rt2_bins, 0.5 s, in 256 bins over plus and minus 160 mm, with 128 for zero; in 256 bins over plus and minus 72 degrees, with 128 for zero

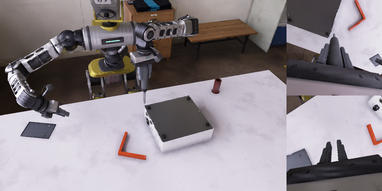R 378 -291 888, -22 57 -79, 53 75 39, 16. L 430 88 1080, 0 0 -100, 21 -98 0, 30. Base. Camera 1271 -139 1710, -74 19 -65, 25 97 0

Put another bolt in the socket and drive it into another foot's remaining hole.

0 132 61 88 88 106 171 218 162 215 128 128 128 113 255 128 128 128
